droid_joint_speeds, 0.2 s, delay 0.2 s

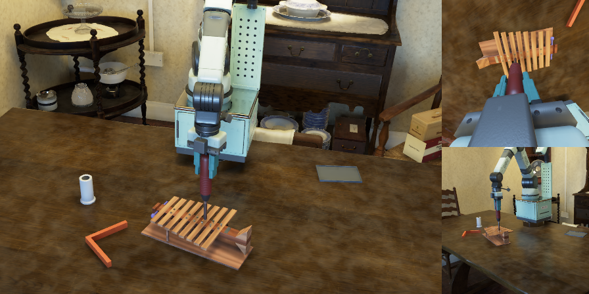R joints -20 29 -10 112 7 38 20, 440 63 232, 3 0 -100, -25 -97 -1, 32. Camera 1684 339 1072, -84 -16 -51, -21 98 4

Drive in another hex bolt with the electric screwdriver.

[0.00, 0.00, 0.00, 0.00, 0.00, 0.00, 0.00, 1.00]
